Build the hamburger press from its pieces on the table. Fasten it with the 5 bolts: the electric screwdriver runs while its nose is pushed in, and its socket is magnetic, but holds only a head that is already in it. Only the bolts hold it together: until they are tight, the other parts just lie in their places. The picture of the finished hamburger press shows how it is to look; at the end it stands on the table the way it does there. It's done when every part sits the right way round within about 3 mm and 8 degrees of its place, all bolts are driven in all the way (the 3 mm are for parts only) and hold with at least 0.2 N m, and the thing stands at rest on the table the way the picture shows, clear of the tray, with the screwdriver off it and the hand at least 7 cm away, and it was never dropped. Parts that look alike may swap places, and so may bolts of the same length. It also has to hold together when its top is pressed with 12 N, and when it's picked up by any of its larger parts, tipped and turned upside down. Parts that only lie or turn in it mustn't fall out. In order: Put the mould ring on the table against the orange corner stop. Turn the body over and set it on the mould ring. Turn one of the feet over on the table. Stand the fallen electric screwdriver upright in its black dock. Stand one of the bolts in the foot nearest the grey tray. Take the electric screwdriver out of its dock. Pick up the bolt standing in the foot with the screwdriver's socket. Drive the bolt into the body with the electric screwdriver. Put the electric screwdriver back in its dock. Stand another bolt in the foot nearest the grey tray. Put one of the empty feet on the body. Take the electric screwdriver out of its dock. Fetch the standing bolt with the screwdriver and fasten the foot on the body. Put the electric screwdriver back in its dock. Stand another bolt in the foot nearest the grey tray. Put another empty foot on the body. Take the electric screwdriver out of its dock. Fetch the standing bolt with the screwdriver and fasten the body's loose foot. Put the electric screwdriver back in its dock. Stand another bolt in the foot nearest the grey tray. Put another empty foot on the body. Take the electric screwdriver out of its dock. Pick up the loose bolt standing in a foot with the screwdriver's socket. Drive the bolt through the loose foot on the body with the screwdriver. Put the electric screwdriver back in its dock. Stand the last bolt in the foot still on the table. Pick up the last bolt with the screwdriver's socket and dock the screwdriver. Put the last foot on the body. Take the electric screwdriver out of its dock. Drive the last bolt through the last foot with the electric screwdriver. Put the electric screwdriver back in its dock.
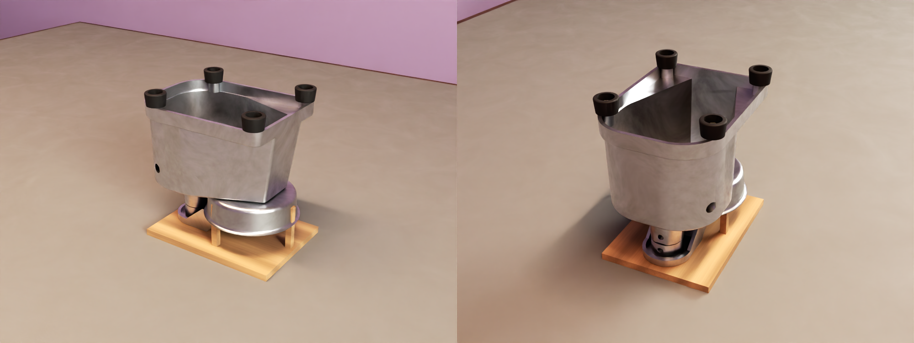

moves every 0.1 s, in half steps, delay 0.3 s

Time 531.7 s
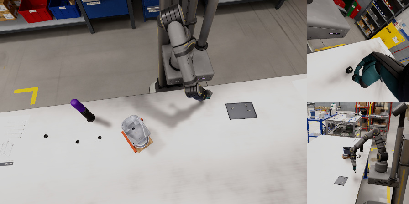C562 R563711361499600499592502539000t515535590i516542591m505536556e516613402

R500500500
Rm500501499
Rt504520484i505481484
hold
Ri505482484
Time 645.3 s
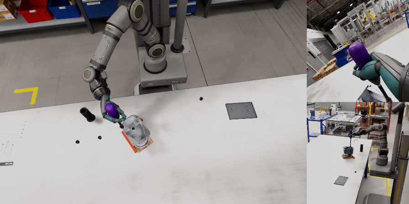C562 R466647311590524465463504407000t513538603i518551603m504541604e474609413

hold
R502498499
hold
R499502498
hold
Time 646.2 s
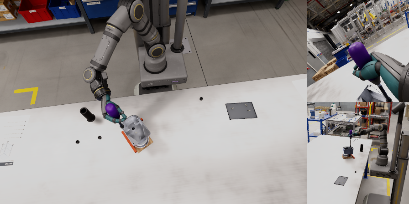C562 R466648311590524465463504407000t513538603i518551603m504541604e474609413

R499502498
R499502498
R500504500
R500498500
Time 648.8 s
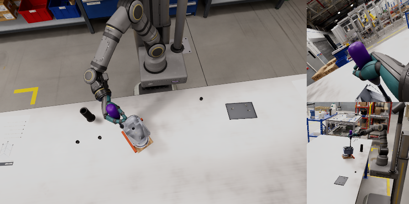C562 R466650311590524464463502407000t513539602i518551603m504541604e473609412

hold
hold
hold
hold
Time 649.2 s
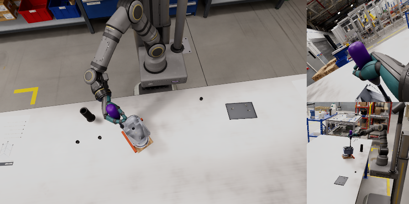C562 R466650311590524464463502407000t513539602i518551603m504541604e473609412

R501500497
R502496499502500499500
R502492499
hold
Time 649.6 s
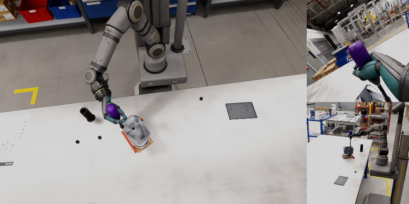C562 R466650311590524464463502407000t513539602i518551603m504541604e473609412

hold
hold
hold
hold
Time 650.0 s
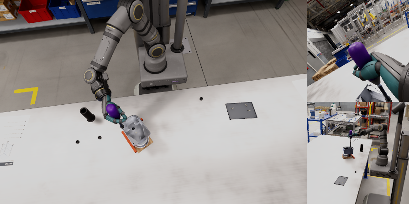C562 R466649311590524464463503407000t513539602i518551603m504541604e474609412

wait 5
Rt499509496i500495498m500496498
R500504500t501521489i499486495m501492496
R500508500t503529481i499481491m501489493
R499510498t503527483m500489493
R499512498i499485493m499488492
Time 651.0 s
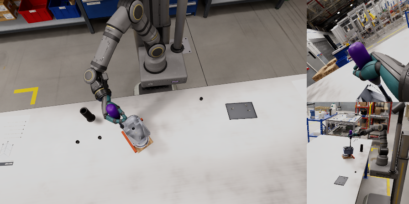C562 R466649311590524464463503407000t513540602i518550603m504541603e474609412

Ri500484492m500490494
Rm500491495
Ri502483491
R500508500t503527483i500484492
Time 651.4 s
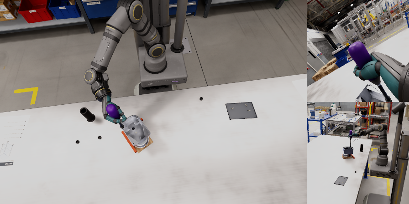C562 R466650311590524464463503407000t513541601i515548602m504538602e473609412

Rm500491494
hold
R499506498i498486493
Ri497487494
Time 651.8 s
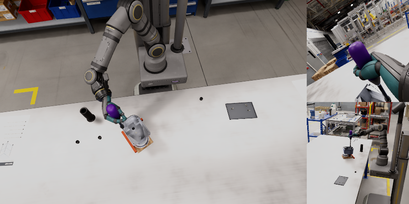C562 R466650311590525465463503407000t513542601i518547602m504538602e473609412

hold
R499506498i498485493
R499508498t503526483i501482491m500492495
hold
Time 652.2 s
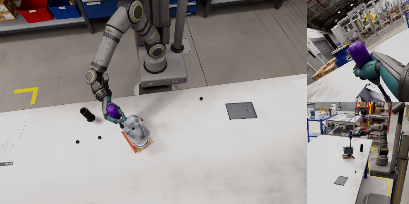C562 R466651311590525465463503407000t513542601i517548602m504538602e473609412

R499506498i496488495
Ri496488494m500494497
R499506498t503524484i497487493
Ri498484492m500495498
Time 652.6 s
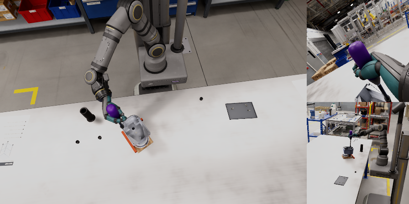C562 R466651311590525465463503407000t513543600i520546602m504536600e473609412

R499508498t503524485i499481491
Ri497485492
Ri498484492
Rm500496498
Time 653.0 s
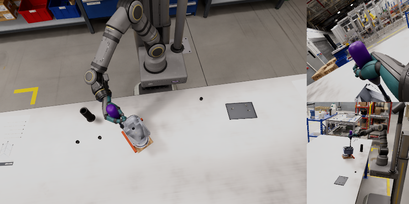C562 R466651311590525465463503407000t513544600i519547602m504536600e473609412

hold
Ri499483491m500496499
R500508500i499482490
Rm500497499
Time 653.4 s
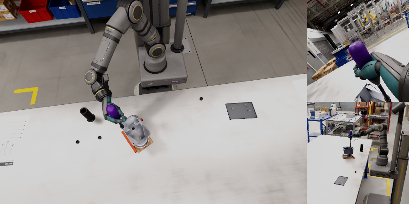C562 R466651311590525465463503407000t513543600i517548603m504536600e473609412

hold
R499506498i498484492
Ri497485492
Rm500497500
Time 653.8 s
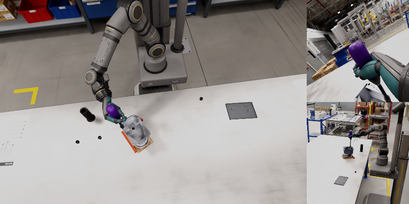C562 R466651311590525465463502407000t513543600i519546602m504536600e473609412

R499508498i498483491m500498500
Ri497485493
Ri497486493
hold
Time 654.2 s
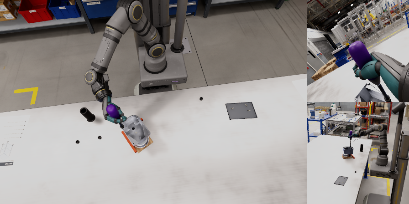C562 R466651311590525465463503407000t513544600i520546602m504536600e473609412

Ri499482490m500499500
Ri503478487m500500501e532496471
R499506498
Ri499481489
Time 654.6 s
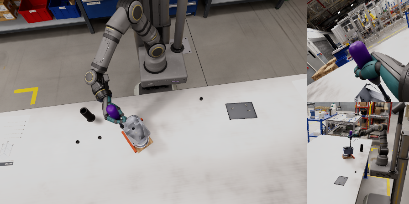C562 R466651311590525465463502407000t513544600i513549603m504535600e473609412

Ri499482490m500499501
Ri499482491
Ri498483491
Rm500500501
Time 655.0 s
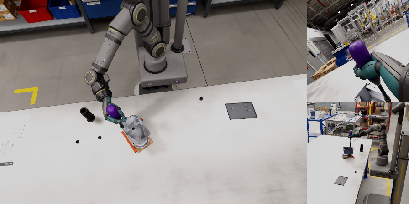C562 R467652311590525465463502407000t513544600i518547602m504536600e477609409

Ri499481490
R499508498
Ri498482490
hold
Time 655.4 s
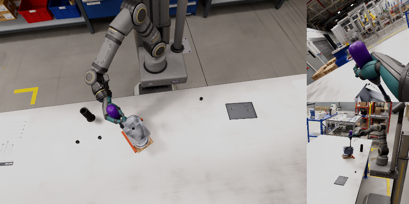C562 R466651311590525465463502407000t513544600i518547602m504536600e477609409

hold
R499508498m500500502
hold
hold
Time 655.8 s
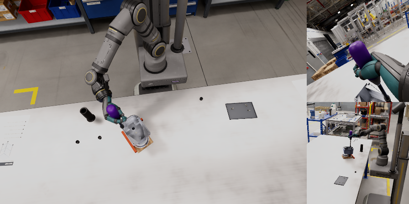C562 R466652311590525465463502407000t513544600i518547602m504536600e477609409

hold
hold
hold
hold
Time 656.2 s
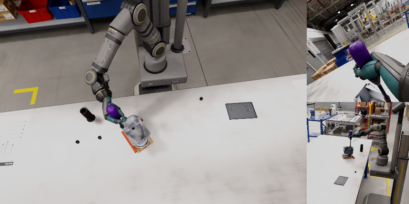C562 R466652311590525465463502407000t513544600i518547602m504536600e477609409

hold
R499510498
hold
hold
Rt503523486m500501502
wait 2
Ri498481489
Re506500490
hold
R501508497502500499500
R506510490506500503500
R514512483514500509500
R522514477519502515500
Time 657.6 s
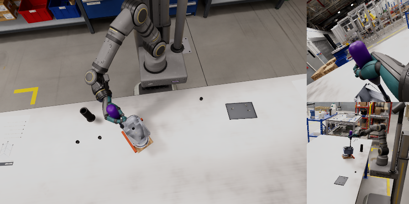C562 R466652311590525465463502407000t513544600i518547602m504536600e478608408

R525516475521502518500
R525516475522502520500
R525516479517500518500
R528516489506498519500
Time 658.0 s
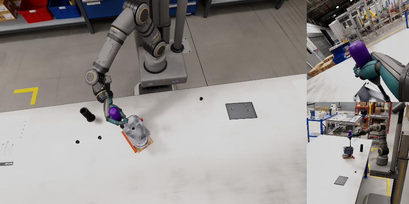C562 R468652309588533466462506408000t513544600i518547602m504536600e479608408

R527516504494498519500
R525514516486496517500m500502503
R522512520482496512500
R513512520481496506500t503523486
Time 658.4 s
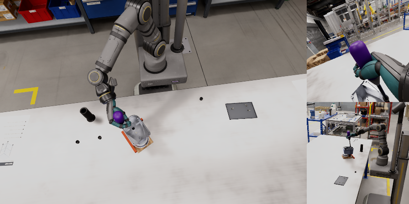C562 R471654307584545468461508408000t513544600i518547602m504536600e482607408

R506512515483498498500t505527481i498484493m500495497
R495510507493498490500
R487508498500500484500
R484506488508500482500
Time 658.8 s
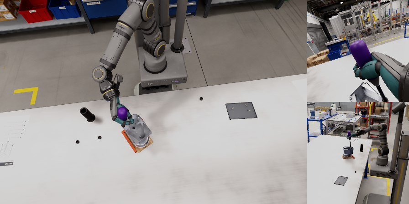C562 R473654310581548466463497407000t514544600i518547602m504536601e485606411

R486506483514502483500
R490506478517502489500t504525483
R497508477519502492500
R504512473521502498500
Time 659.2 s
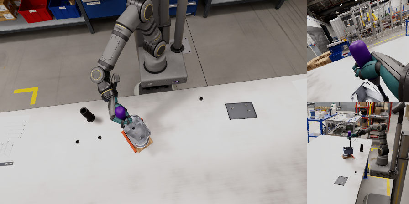C562 R472653309584542466463500407000t514545599i520547603m504536601e483606410

R506514474519502501500
R512514484511500508500
R516512496501498511500
R519516506492498511500
